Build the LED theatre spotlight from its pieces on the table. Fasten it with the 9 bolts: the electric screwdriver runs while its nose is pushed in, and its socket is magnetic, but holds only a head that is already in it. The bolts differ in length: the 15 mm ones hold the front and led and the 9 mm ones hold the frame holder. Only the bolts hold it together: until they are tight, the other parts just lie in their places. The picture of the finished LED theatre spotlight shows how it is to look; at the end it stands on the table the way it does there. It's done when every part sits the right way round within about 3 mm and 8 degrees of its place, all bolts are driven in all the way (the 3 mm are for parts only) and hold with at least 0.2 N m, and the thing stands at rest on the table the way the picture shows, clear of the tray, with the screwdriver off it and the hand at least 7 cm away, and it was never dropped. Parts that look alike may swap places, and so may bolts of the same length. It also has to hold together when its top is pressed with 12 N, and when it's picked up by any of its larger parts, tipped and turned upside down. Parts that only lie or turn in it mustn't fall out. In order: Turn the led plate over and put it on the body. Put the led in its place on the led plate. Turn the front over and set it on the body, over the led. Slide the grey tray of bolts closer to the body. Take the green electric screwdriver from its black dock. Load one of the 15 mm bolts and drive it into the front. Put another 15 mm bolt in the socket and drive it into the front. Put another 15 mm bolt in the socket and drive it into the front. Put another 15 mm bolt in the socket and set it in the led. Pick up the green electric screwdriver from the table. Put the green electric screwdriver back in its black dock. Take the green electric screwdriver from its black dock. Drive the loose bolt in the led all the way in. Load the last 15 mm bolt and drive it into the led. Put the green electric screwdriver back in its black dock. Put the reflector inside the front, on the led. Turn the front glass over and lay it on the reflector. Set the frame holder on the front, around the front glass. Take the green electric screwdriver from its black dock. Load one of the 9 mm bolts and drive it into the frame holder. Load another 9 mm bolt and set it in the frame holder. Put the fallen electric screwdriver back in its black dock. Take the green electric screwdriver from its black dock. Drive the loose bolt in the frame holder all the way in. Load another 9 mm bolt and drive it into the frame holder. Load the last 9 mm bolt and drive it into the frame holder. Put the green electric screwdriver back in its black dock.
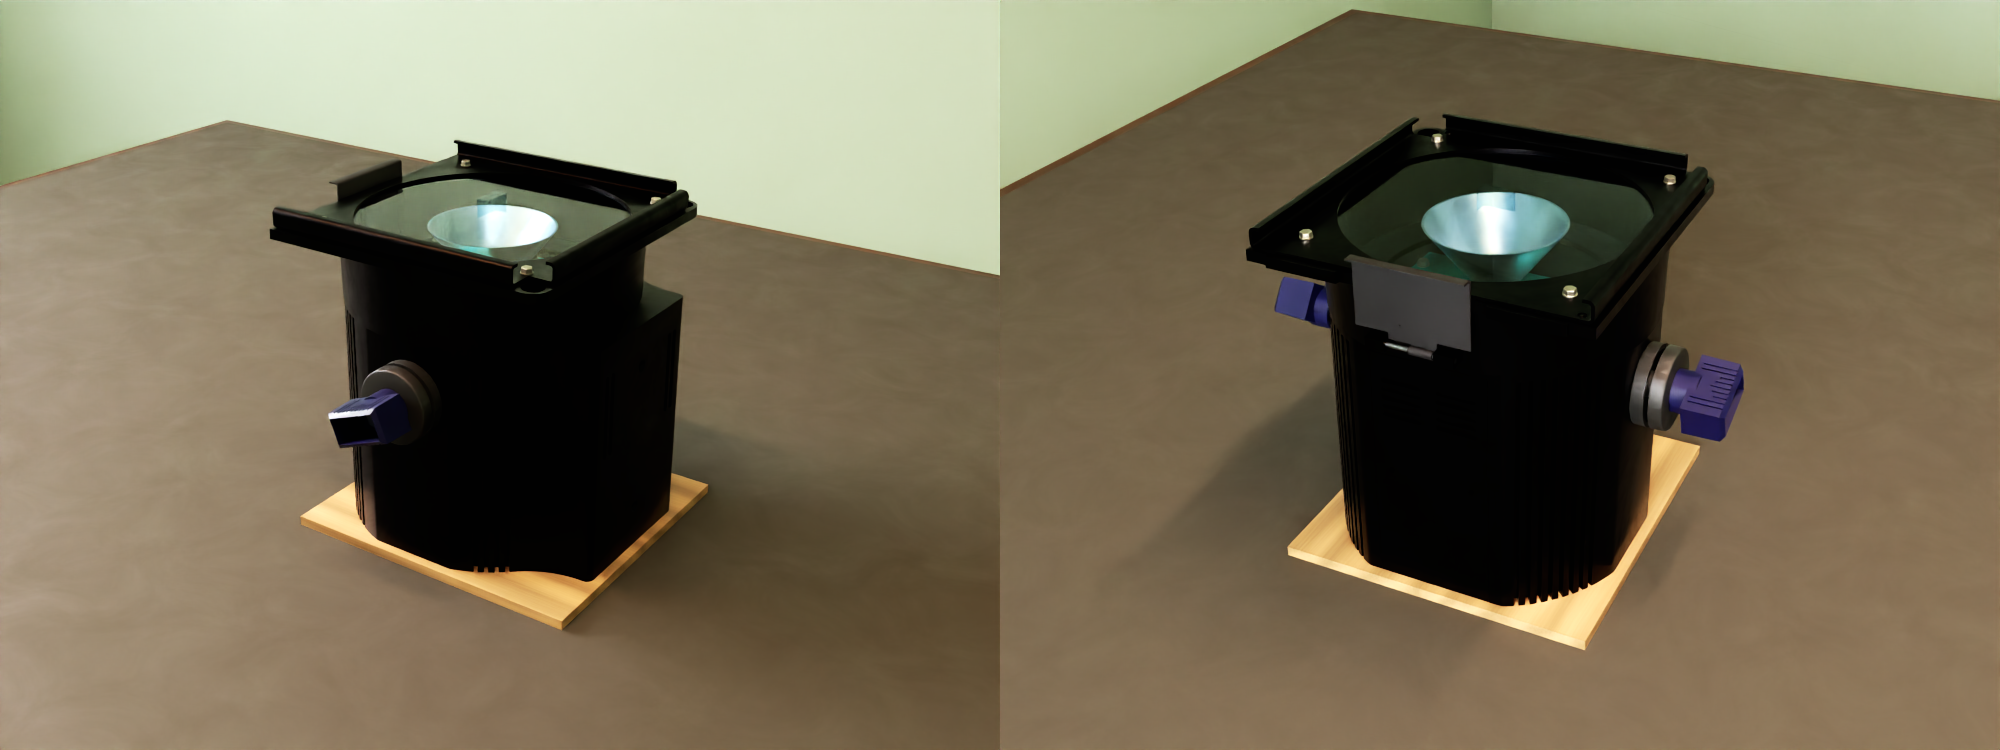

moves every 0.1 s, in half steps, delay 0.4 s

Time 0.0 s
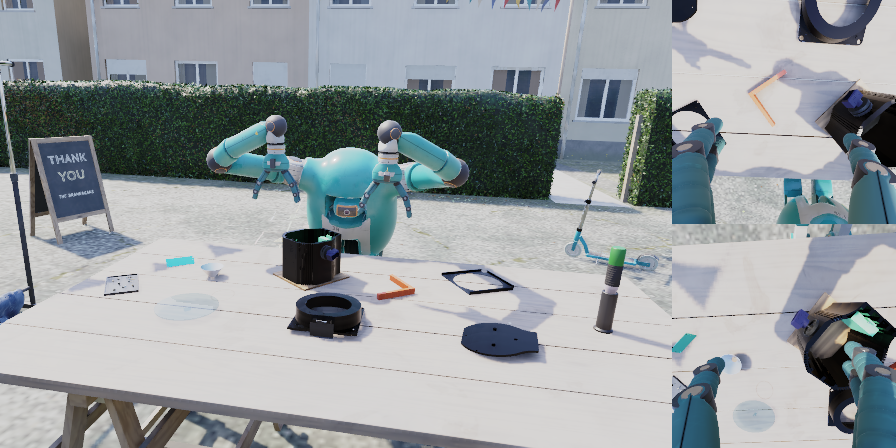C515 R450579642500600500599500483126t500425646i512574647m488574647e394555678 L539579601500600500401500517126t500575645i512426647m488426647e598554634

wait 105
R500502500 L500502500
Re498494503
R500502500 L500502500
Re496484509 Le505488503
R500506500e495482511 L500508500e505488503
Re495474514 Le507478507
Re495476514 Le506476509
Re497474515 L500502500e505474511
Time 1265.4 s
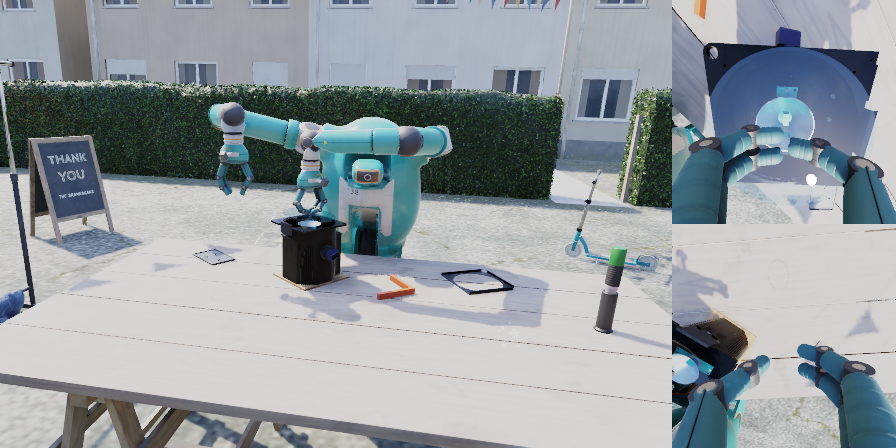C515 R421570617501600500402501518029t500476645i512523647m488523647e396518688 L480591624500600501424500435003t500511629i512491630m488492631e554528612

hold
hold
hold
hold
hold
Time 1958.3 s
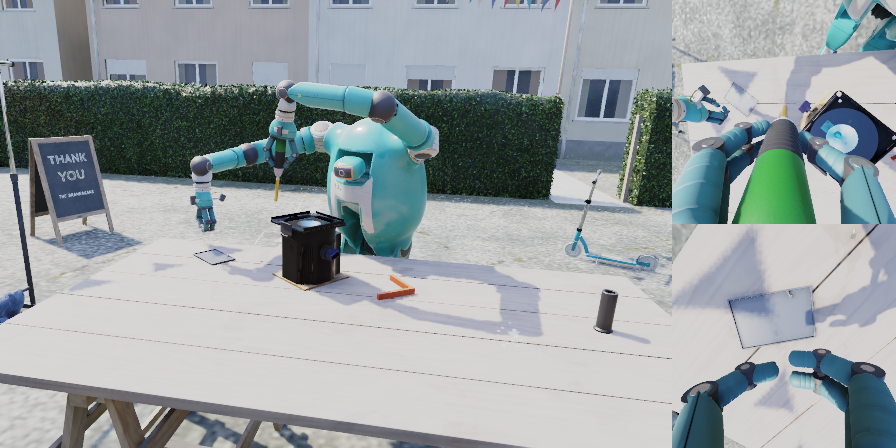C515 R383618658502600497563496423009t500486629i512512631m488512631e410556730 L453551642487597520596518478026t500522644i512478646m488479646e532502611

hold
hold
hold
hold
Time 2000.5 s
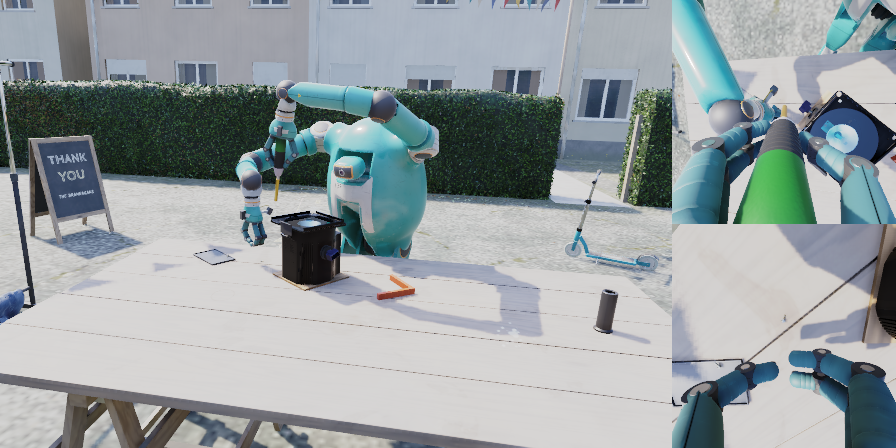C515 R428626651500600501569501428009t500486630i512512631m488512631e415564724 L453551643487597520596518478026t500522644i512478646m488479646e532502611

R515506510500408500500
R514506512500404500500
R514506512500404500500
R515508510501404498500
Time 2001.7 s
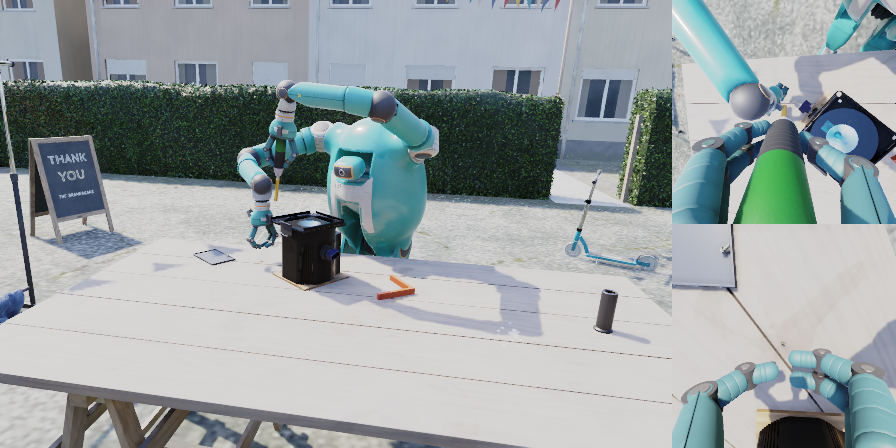C515 R436631656500600500561500579009t500486629i512512631m488512631e412560726 L453551643487597520596518478026t500522644i512478646m488479646e532502611

R500520500
hold
hold
R502500501
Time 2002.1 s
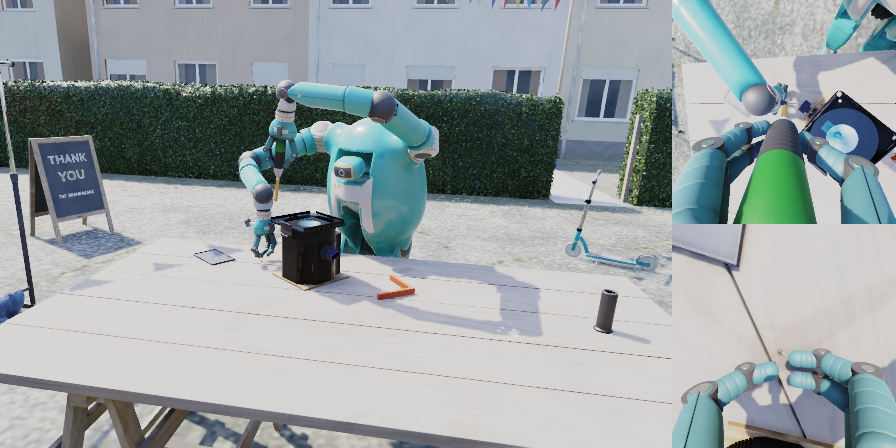C515 R437640657500600501546500589009t500486629i512512631m488512631e414563725 L453551643487597520596518478026t500522644i512478646m488479646e532502611

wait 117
R500506500
R500514500
R500516500
R501512498
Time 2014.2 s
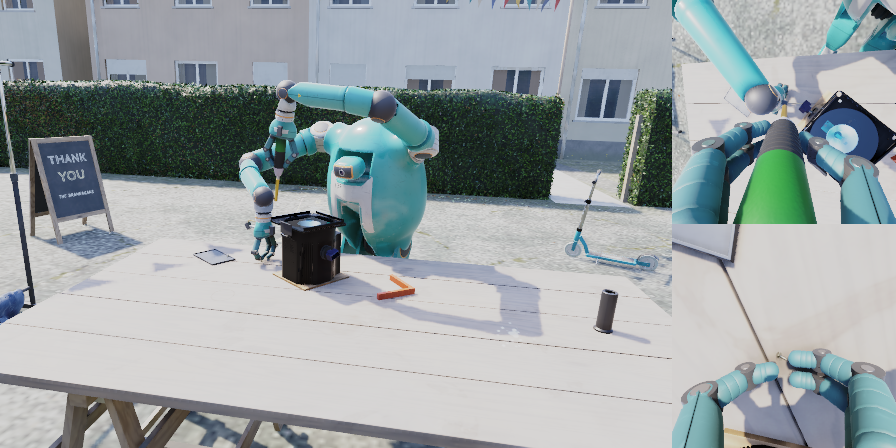C515 R437641657500600500546500589009t500486629i512512631m488512631e414565725 L453551643487597520596518478026t500522644i512478646m488479646e532502611

R501508498
R500508500
R500508500t500501500
R500508500t500502499i500498499m500498499
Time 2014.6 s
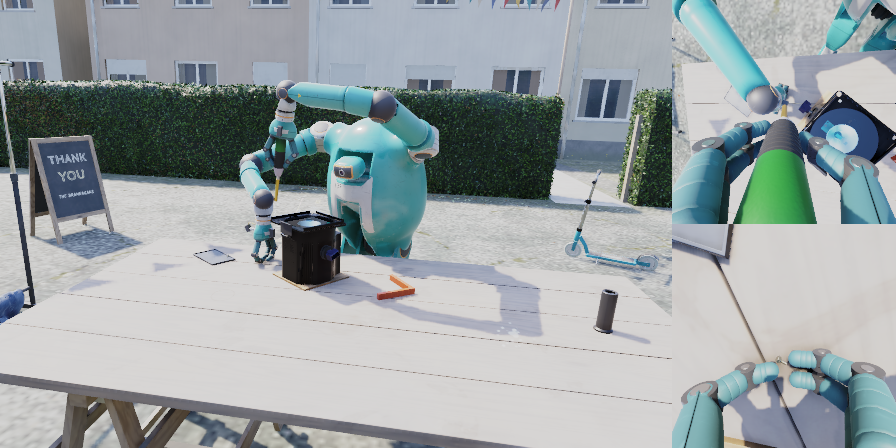C515 R437644657500600500546500589009t500486629i512512631m488512631e415566725 L453551643487597520596518478026t500522644i512478646m488479646e532502611

Rt500504498i500496499m500497499
R500508500t500505498i500496499m500496499
hold
hold
R498506499i500498500m500498500
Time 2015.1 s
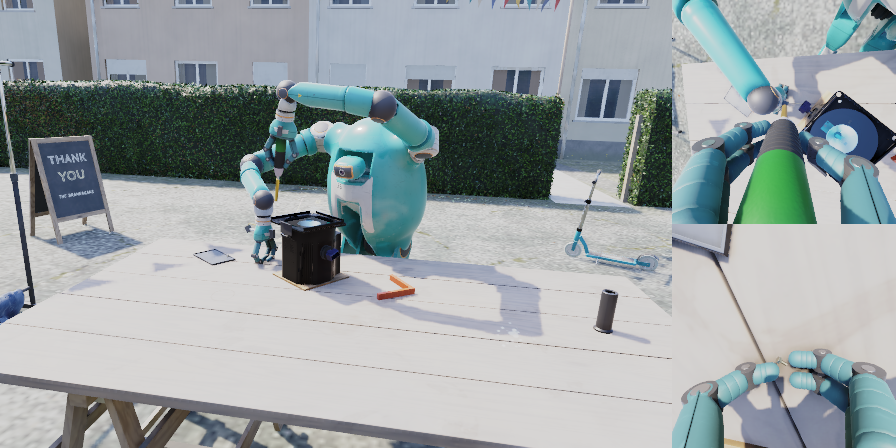C515 R437645657500600500546500589008t500487629i512512630m488512630e415566725 L453551643487597520596518478026t500522644i512478646m488479646e532502611

Rt500501500
Ri500498500m500498500
Rt500501500
Rt500501500m500498501
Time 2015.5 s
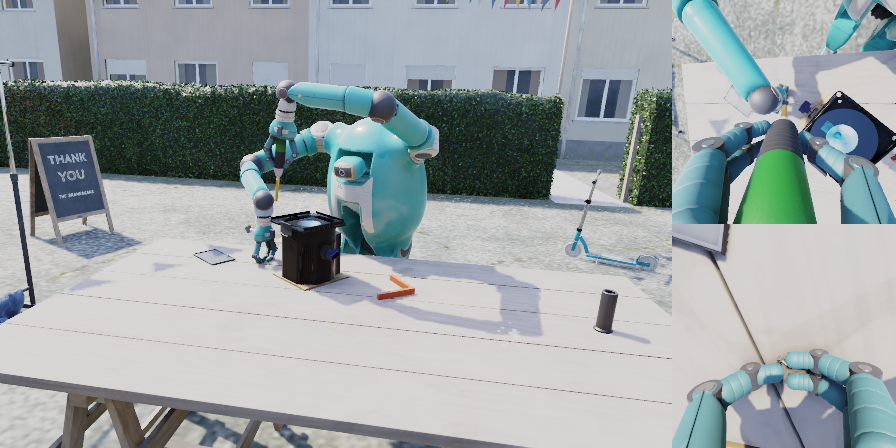C515 R437645657500600500546500589000t500492627i512509628m488509628e415567725 L453551643487597520596518478026t500522644i512478646m488479646e532502611

Rt500501500i500498501
R500504500t500501500
Rt500501500m500499501
Rt500501500m500499500
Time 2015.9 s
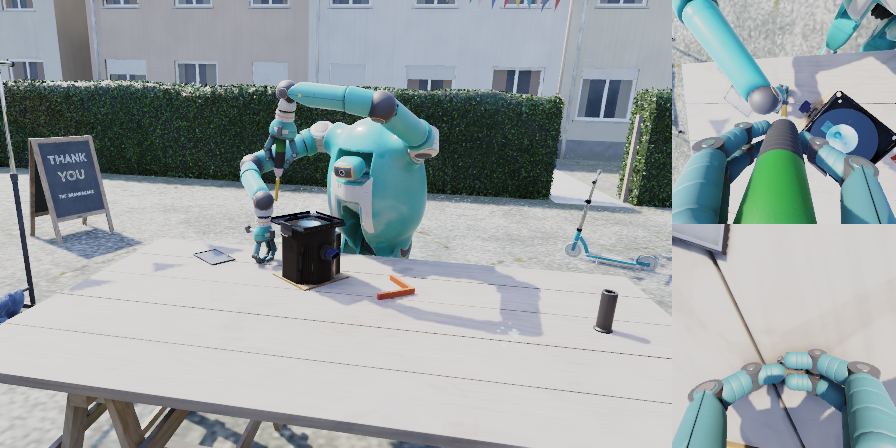C515 R437645657500600500546500589000t500493627i512508628m488508628e415567725 L453551643487597520596518478026t500522644i512478646m488479646e532502611

Rt500501500i500499500
Rt500501500
Rt500501500
Rt500499501i500500501m500500501
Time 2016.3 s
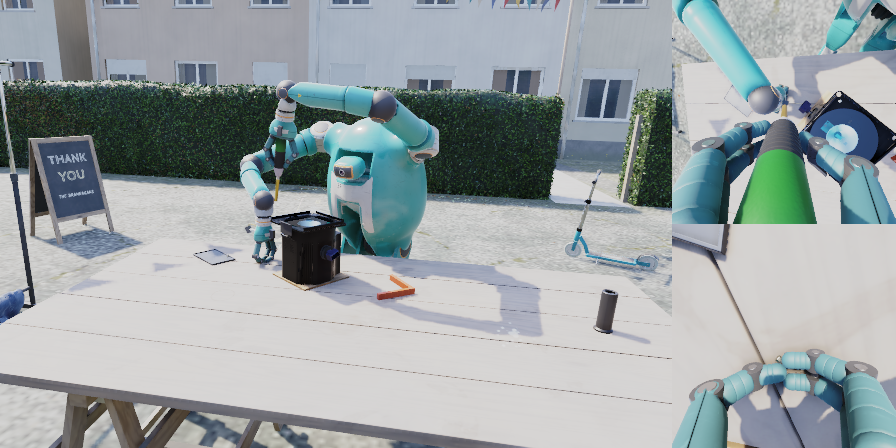C515 R437645657500600500546500589000t500494627i512506628m488506628e415567725 L453551643487597520596518478026t500522644i512478646m488479646e532502611

hold
hold
hold
hold
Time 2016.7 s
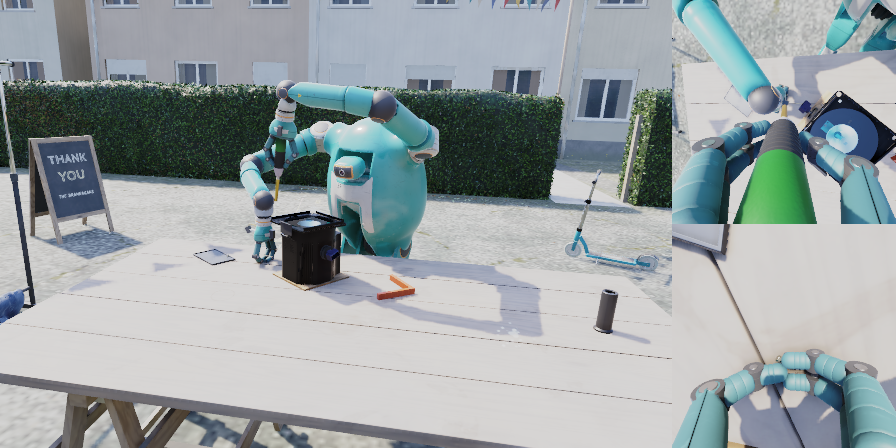C515 R437645657500600500546500589000t500494627i512506628m488506628e415567725 L453551643487597520596518478026t500522644i512478646m488479646e532502611

hold
hold
hold
hold
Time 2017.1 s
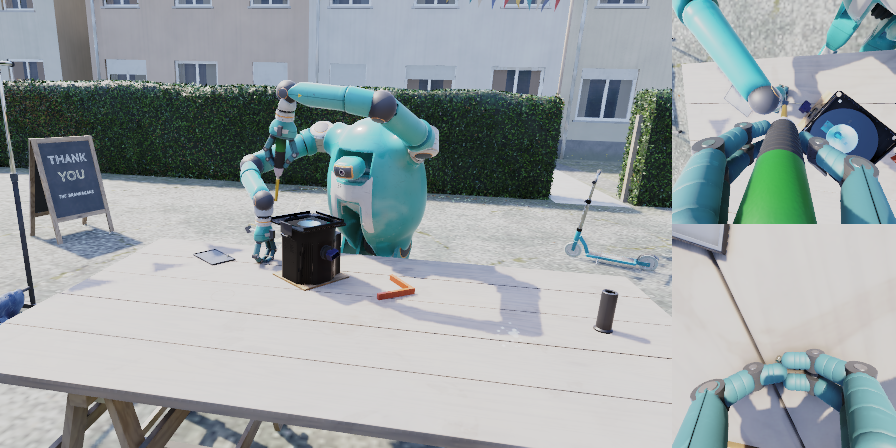C515 R437645657500600500546500589000t500494627i512506628m488506628e415567725 L453551643487597520596518478026t500522644i512478646m488479646e532502611

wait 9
R500502500
R500500500
Rt500500501m500500501
Ri500499501m500499501
Rt500501500i500499500
Rt500502499i500498500m500498500
Rt500501500i500499500m500499500
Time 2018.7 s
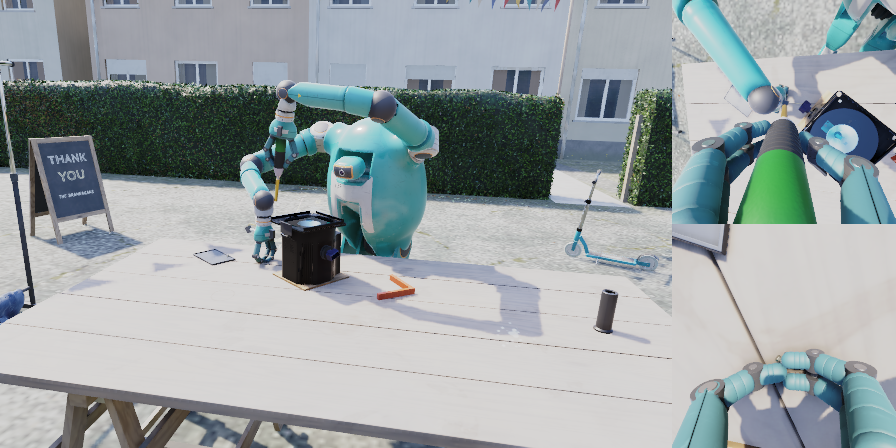C515 R437645657500600500546500589000t500494627i512506628m488506628e415567725 L453551643487597520596518478026t500522644i512478646m488479646e532502611

hold
hold
hold
hold
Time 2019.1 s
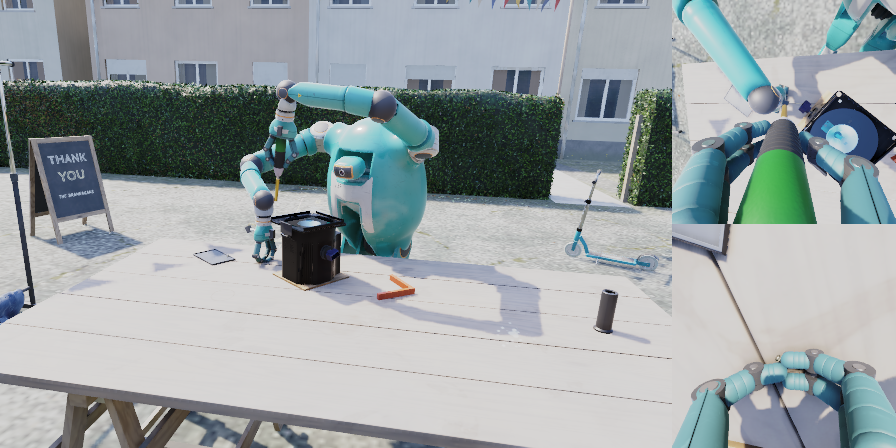C515 R437645657500600500546500589000t500494627i512505629m488505629e415567725 L453550643487597520596518478026t500522644i512478646m488479646e532502611

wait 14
Rm500500501
hold
hold
hold
hold
hold
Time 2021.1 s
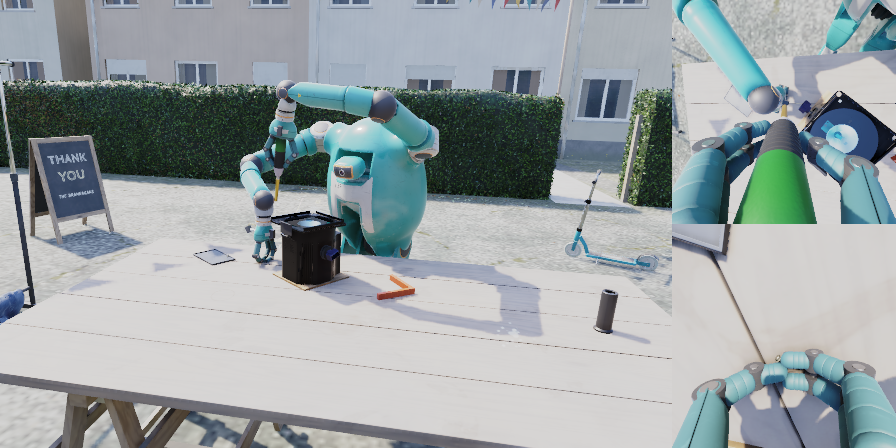C515 R437645657500600500546500589000t500494628i512505629m488505629e415567725 L453551643487597520596518478026t500522644i512478646m488479646e532502611

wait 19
R500496500
R500488500498504499500
R498480499493522495500i500499500m500499500
R499474502487544491500t500501500
R499470504484566484500
R501468506482580477500
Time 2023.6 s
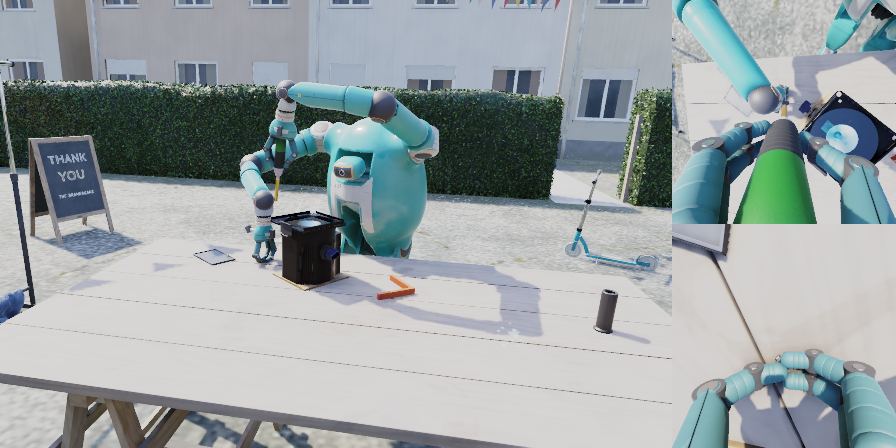C515 R437644657500600500546500589000t500494628i512505629m488505629e415566725 L453551643487597520596518478026t500522644i512478646m488479646e532502611

R501468506482586470500e490502564
R502468504484588467500
R502468501486586464500
R502468501490584459500i500499500
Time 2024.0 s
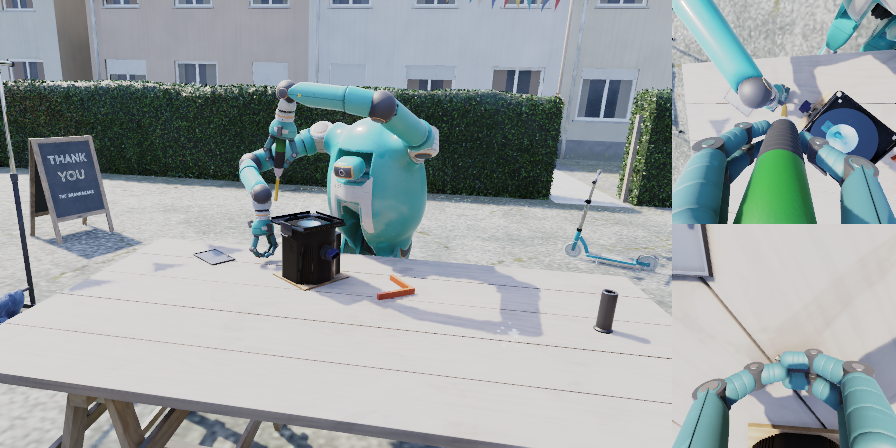C515 R437640657504600493565503576000t500494628i512505629m488505630e413566732 L453550643487597520596518478026t500522644i512478646m488479646e532502611

R502470504492582453500
R504470505493580451500
R503470507496578446500
R504470505498574443500t500502499m500499499
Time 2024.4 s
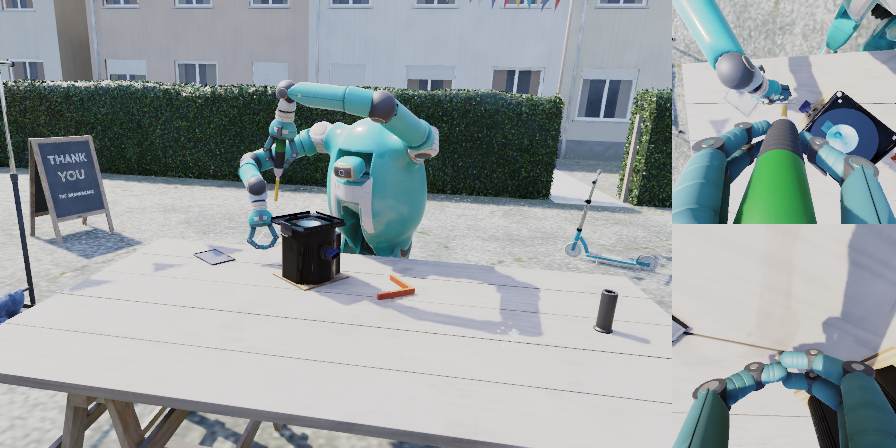C515 R438632657516595472598487514000t500495628i512505629m488505630e412567746 L453551643487597520596518478026t500522644i512478646m488479646e532502611

R504472505501572440500
R504472505503568436500
R504472505504564432500i500498499m500498499
R505472503506562429500t500502499
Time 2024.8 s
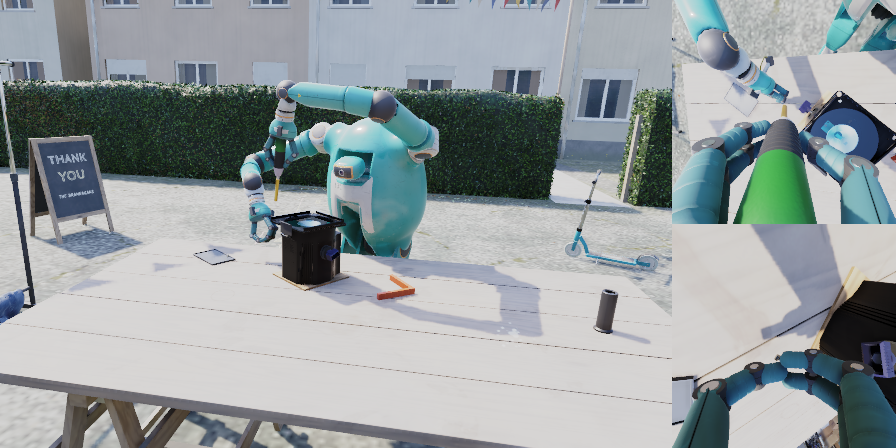C515 R438626657526586456583457464000t500495628i512505630m488505630e413570758 L453551643487597520596518478026t500522644i512478646m488479646e532502611

R505472503508558425500t500503498
R505470503509554424500i500497499m500497499
R505470503510548422500
R505470503513544419500
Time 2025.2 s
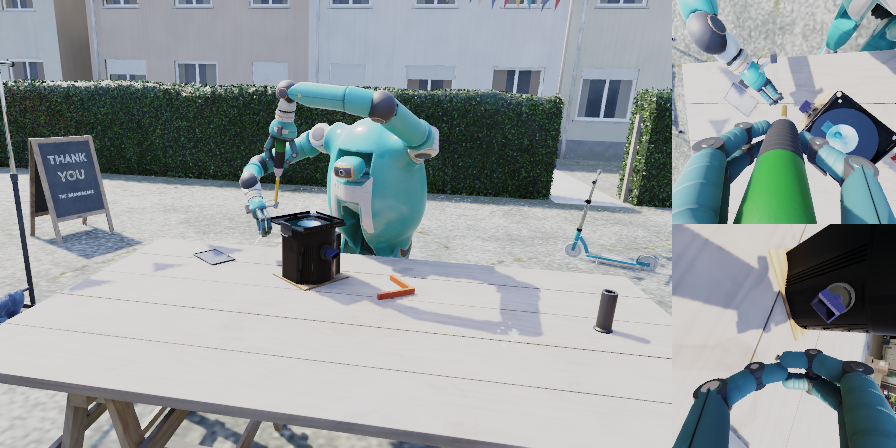C515 R440618658537570439518430431000t500495628i512505630m488505629e417573769 L453551643487597520596518478026t500522644i512478646m488479646e532502611

R505472503514540417500
R507472505513536414500e521518522
R507472505515530413500
R506472502517526412500
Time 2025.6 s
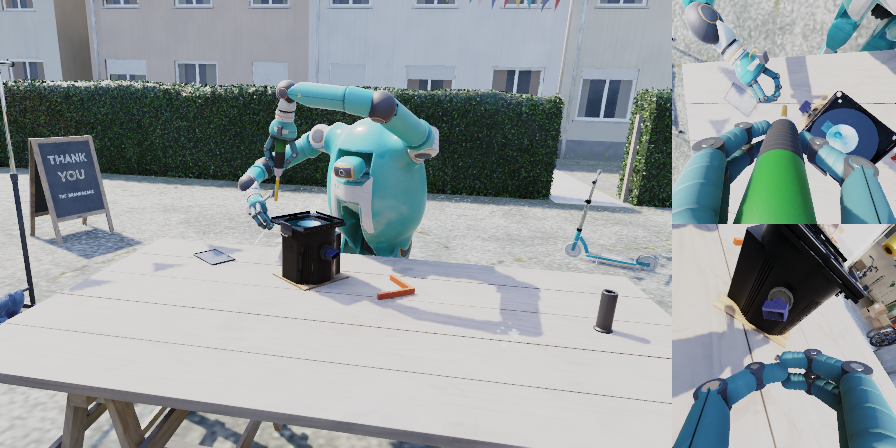C515 R441611659544551426451445432000t500495628i512504630m488504629e421576776 L453551643487597520596518478026t500522644i512478646m488479646e532502611

R506472502518520410500
R506472502517516409500
R505472503517510412500
R508474503516506418500e528532502
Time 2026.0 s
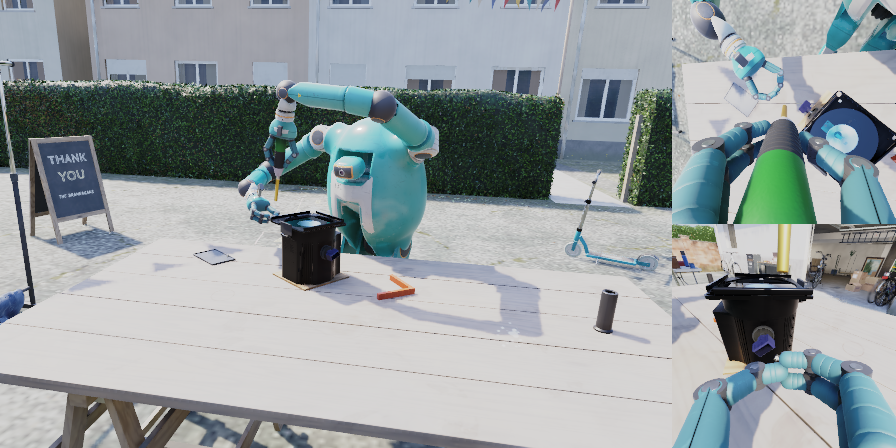C515 R442604659549530418415498448000t500495628i512504630m488504629e425580781 L453550643487597520596518478026t500522644i512478646m488479646e532502611

R506480502512502438500e533538498
R502488501507500461500e527532497
R500494500503500482500t500503498
hold
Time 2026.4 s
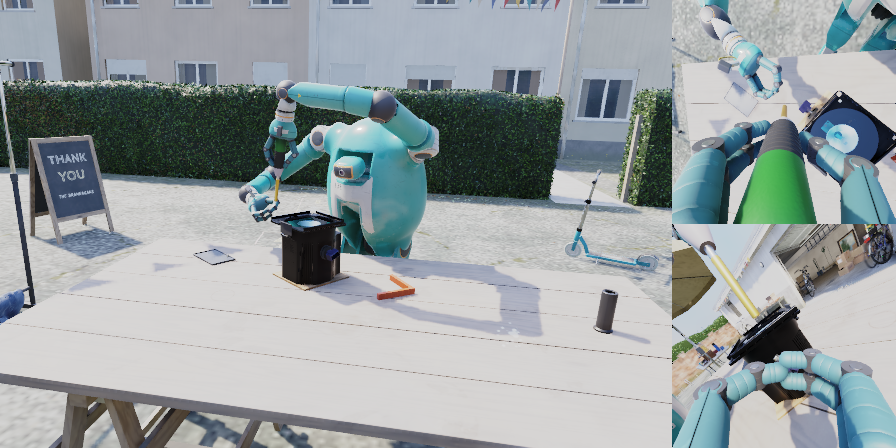C515 R443597660551507414429560463000t500495628i512504630m488504629e430585782 L453551643487597520596518478026t500522644i512478646m488479646e532502611

R500500500500500500500
R502500501
hold
hold
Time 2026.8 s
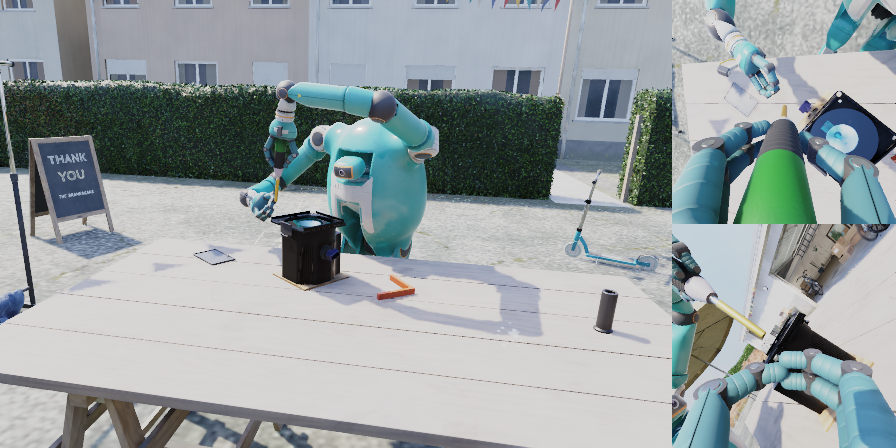C515 R444594660551496414453582468000t500495628i512504630m488504629e435591782 L453551643487597520596518478026t500522644i512478646m488479646e532503611

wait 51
R505500493 L501494498
R511502484 L498486496498500499500
R517502473 L498484496497500500500
R522504464499500502500
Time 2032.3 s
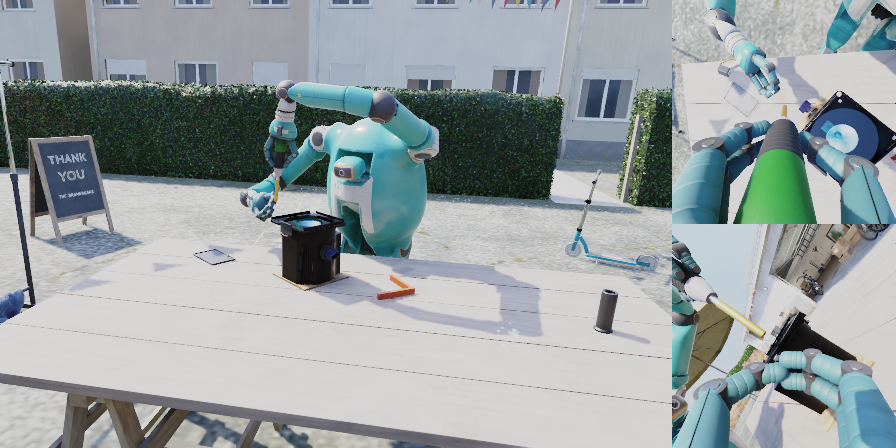C515 R444594660551496414453582468000t500495628i512504630m488504629e435591782 L453551643487597520596518478026t500522644i512478646m488479646e532502611

R522500464
R517496473
R510488485
R505484493
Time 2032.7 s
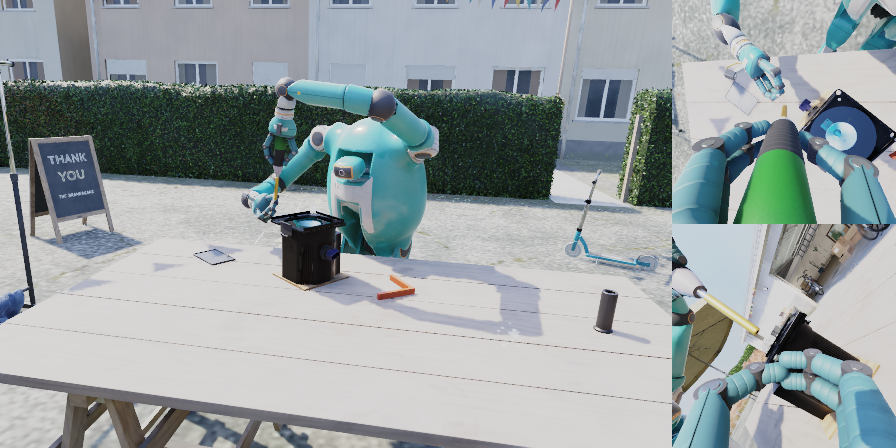C515 R446594656551496414453582468000t500495628i512504630m488504629e435593779 L453549642487597519596517478026t500522644i512478646m488479646e532502612

R502482497 Li500516495
R501484498
R500488500
Li500517494
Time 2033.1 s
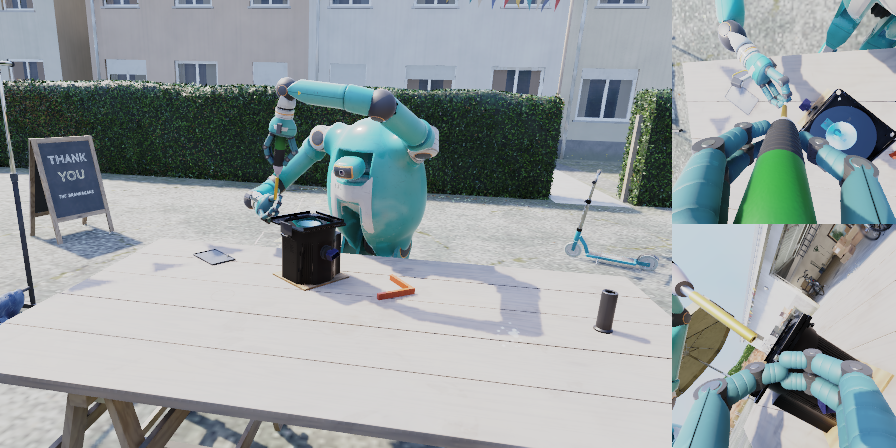C515 R450593651551496414452582468000t500495628i512504630m488504629e434594774 L453549642487597519596517478026t500522644i512478646m488479646e532501612

hold
hold
hold
hold
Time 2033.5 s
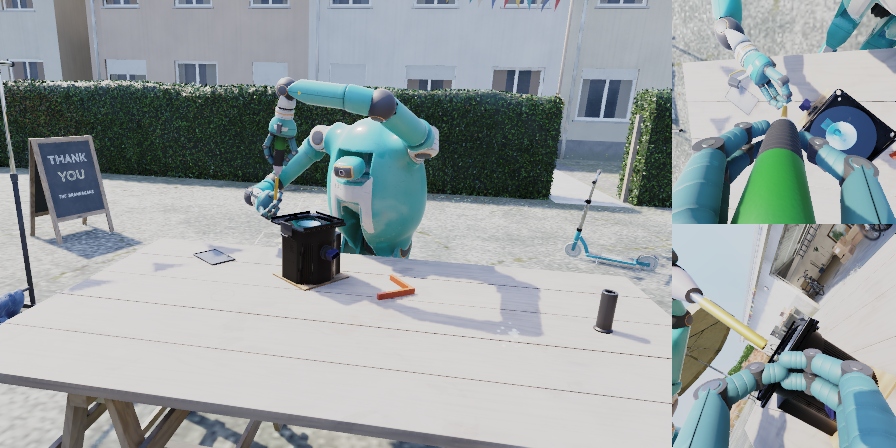C515 R450590650551496414452582468000t500495628i512504630m488504629e432592774 L453549642487597519596518478026t500522644i512478646m488479646e532501612

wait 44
R502492497502502497500
R502486494503502492500
R502488494503502492500
hold
R500496500
R500494500
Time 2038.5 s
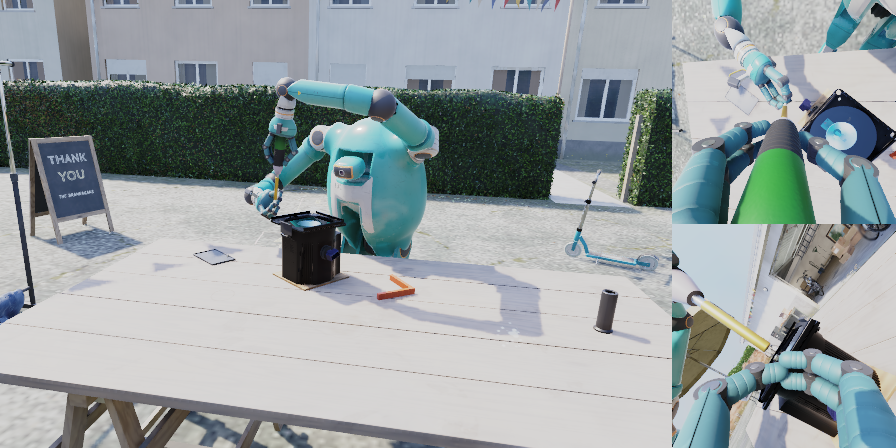C515 R450589650550496414453583469000t500495628i512504630m488504629e432592774 L453549642487597519596518478026t500522644i512478646m488479646e532501612

R501492498
hold
R502498497
R503500495
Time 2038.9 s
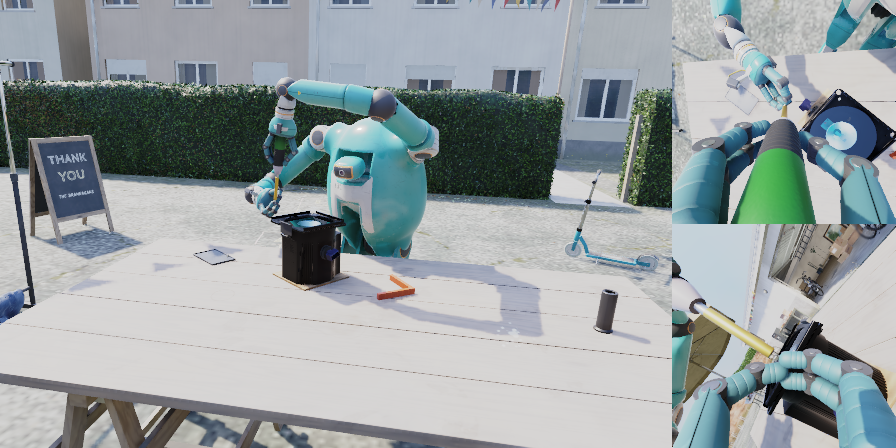C515 R450587649550495413455584470000t500495628i512504630m488504629e431591774 L453549642487597519596518478026t500522644i512478646m488479646e532501612

R505500496
R504500498
R503498500504498505500 L500498500499506502500
R500498500509498511500 L500498500498516503500
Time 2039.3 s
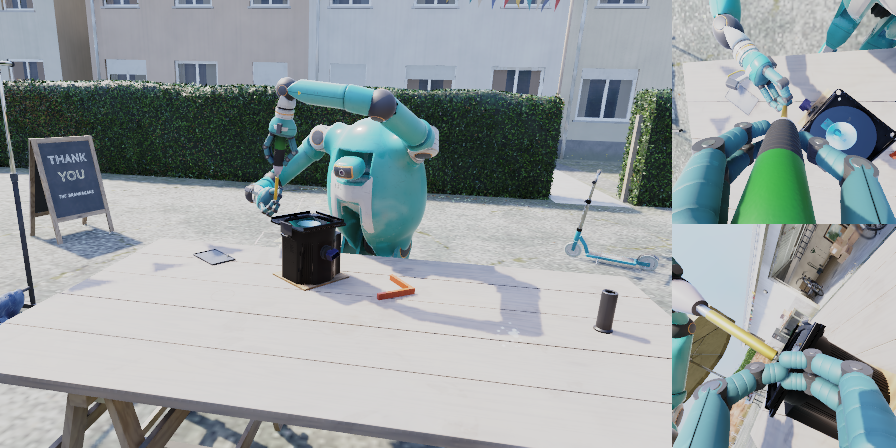C515 R450586649550495413455584470000t500495628i512504630m488504629e430591774 L453549642487597519596518478026t500522644i512478646m488479646e532501612

R497498500512500514500 L498498499497532505500
R496498502514500512500 L498498499497546508500
R498498503509500508500 L498498499496552509500
L500498500495554511500e496508499
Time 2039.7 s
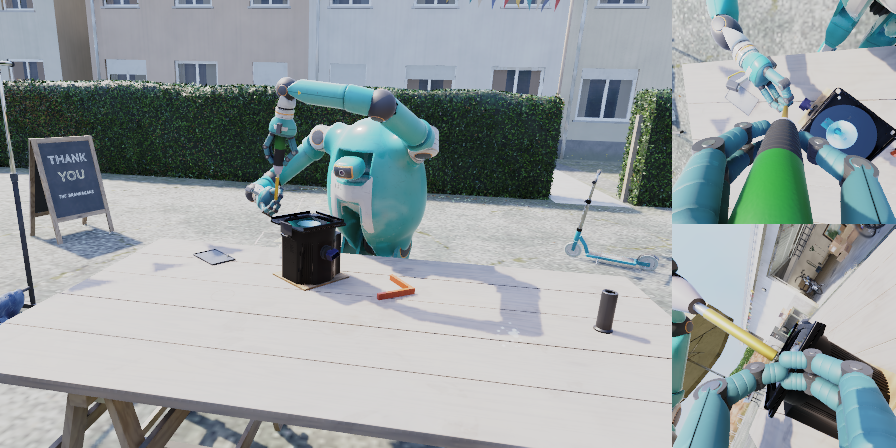C515 R451587648550497413454584471000t500495628i512504629m488504629e429590773 L453549642487597519595518476026t500522644i512478646m488479646e532502612

R500500500 L500498500493554510500
L499498502493554510500
L499500502494554508500
L500498500494554508500
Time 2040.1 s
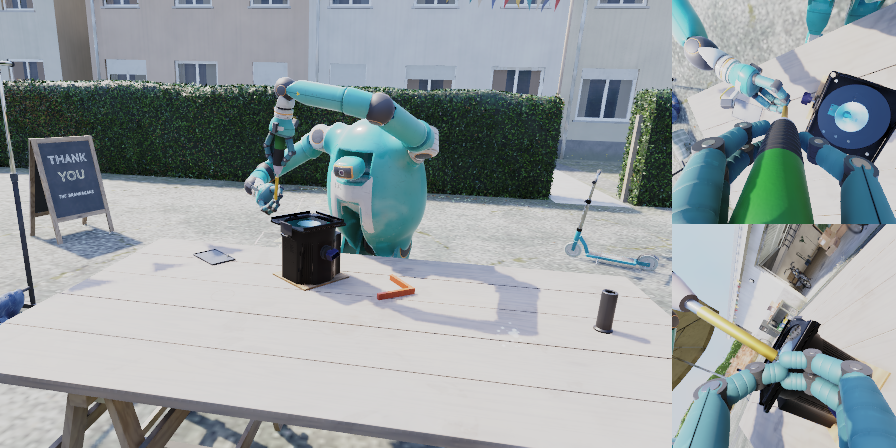C515 R450586649550509414447582478000t500495628i512504629m488504629e423581774 L452549642488597520580522443026t500522644i512478646m488479646e531504611

R500498500 L500496500494554508500e494504501
R500498500 L500498500496554509500
R500498500 L500498500494554508500
L500496500494550508500
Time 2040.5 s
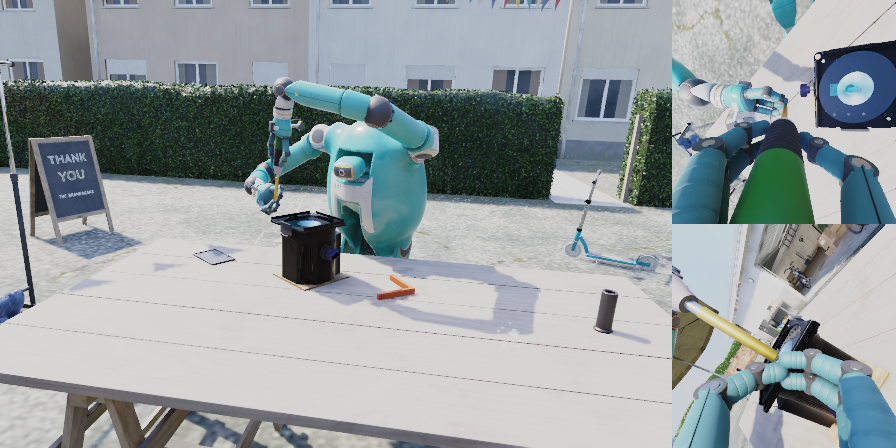C515 R450587648550509414447582478000t500495628i512504629m488504629e423580774 L452549642489597520548523416026t500522644i512478646m488479646e530507611

R500498500507498505500 L500498500497522505500
R499498502510498510500 L500500500501490498500e504494501
R499496502511500512500 L500498500503470495500
R498496503510500510500 L502498501505462493500
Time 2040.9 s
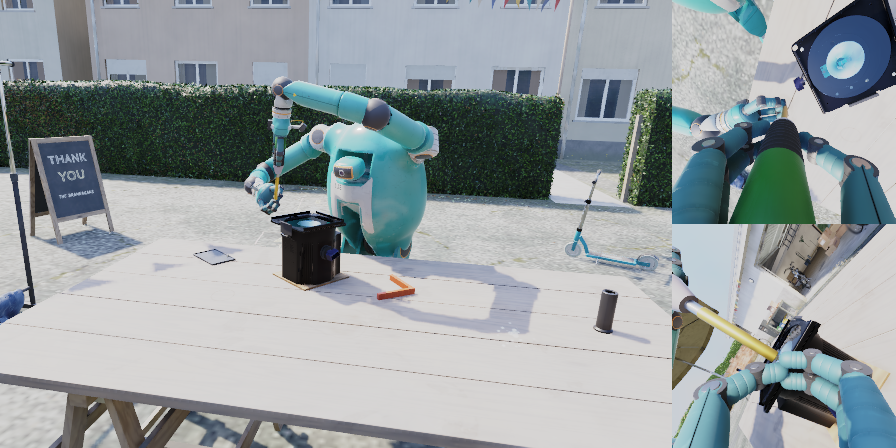C515 R450586648550509414447582478000t500495628i512504629m488504629e422580774 L452548642491598520509521403026t500522644i512478646m488479646e528508611

Rt500503498 L501500498503472495500
R500498500503500502500 L501500498501488498500
R500500500
hold
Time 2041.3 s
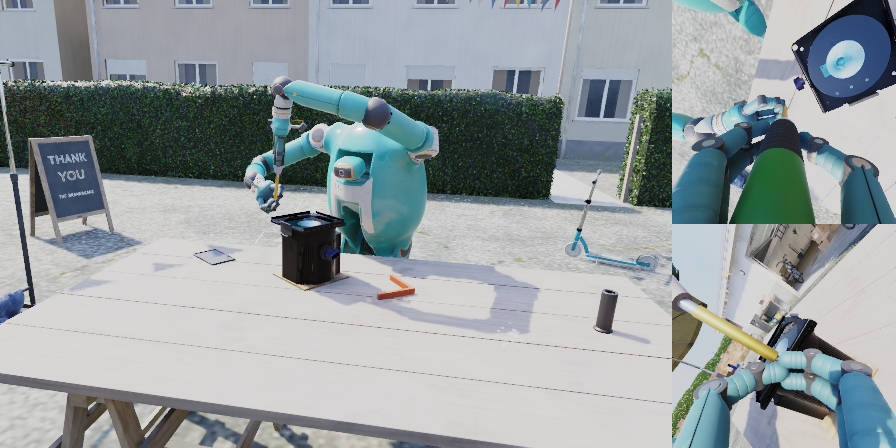C515 R450586649550518415442579483000t500495628i512504630m488504629e418573773 L452548642491597520518522404026t500522644i512478646m488479646e528508612

L499498502
hold
hold
hold
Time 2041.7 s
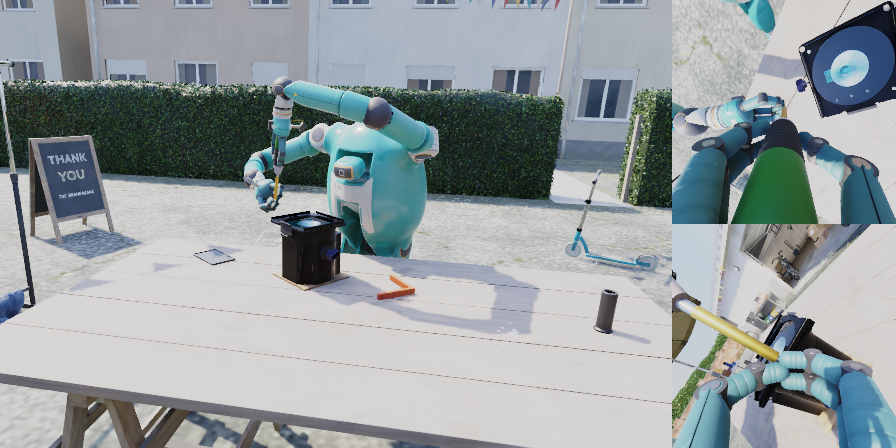C515 R450586649549521415440579485000t500496628i512504630m488504629e416569773 L452548642490597520527522406026t500522644i512478646m488479646e529508611

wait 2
Rt500502499
R502502501i500498499
R502504501m500499499
R500506503m500499500
R499510502t500501500i500499500
R499514502
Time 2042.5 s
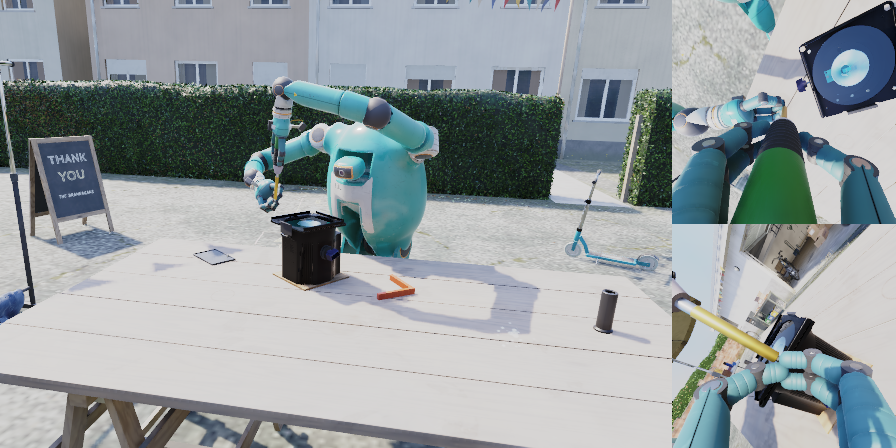C515 R450586649549521416441579485000t500496628i512504630m488504629e416569773 L452548642490597520527522406026t500522644i512478646m488479646e529508611

R499510502
hold
hold
hold
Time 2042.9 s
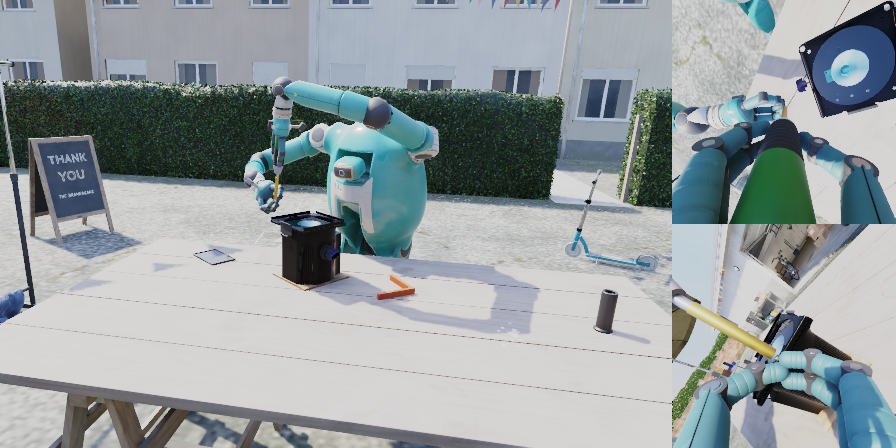C515 R450588649549521416441579485000t500496628i512504630m488504630e417570773 L452548642490597520527522406026t500522644i512478646m488479646e529508611

hold
hold
hold
hold
hold
hold
hold
hold
hold
hold
hold
hold
hold
hold
hold
hold
hold
Lt500480492
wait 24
Li500518493
hold
hold
hold
hold
hold
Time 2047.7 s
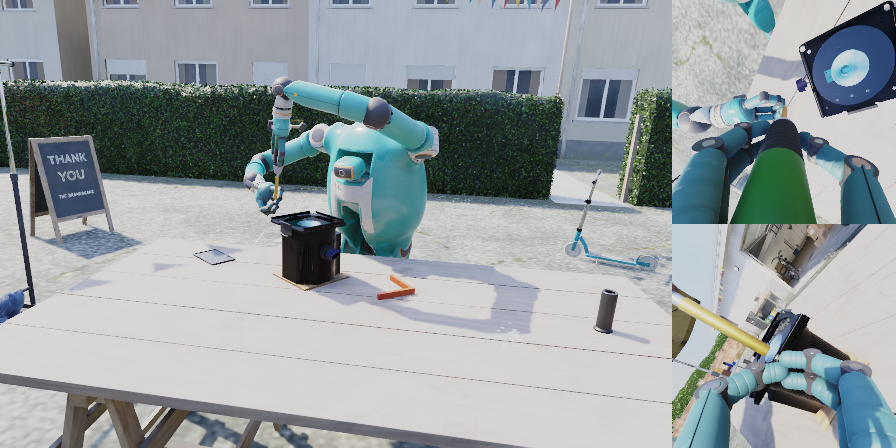C515 R450589649549521416441579485000t500495629i512504630m488504630e417571773 L452548642490597520527522406026t500522644i512478646m488479646e529508611

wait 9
R500500500497500498500t500503499i500498499m500497499
R500500500492500494500t500503498i500497498
R500502500485500487500
R500502500478500480500i500498499
R498502499477502477500
R498502499483502483500
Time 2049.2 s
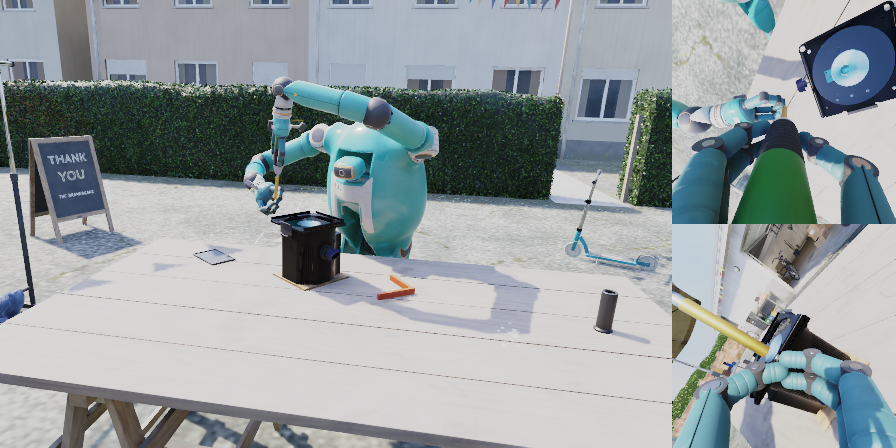C515 R450589649549520415441579484000t500496629i512504630m488504630e418572774 L452548642490597520527522406026t500522644i512478646m488479646e529508611

R501502498490500490500
hold
R500500500
hold
